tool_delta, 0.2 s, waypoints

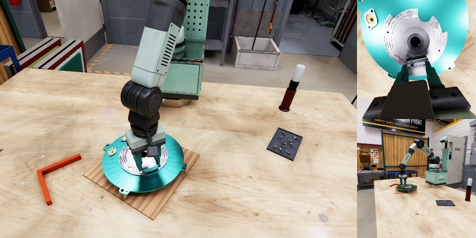R -74 517 442, 1 100 1, 88 -1 48, 44. Camera 600, 2 62 78, 100 -3 0

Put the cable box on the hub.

R500499503501500501490
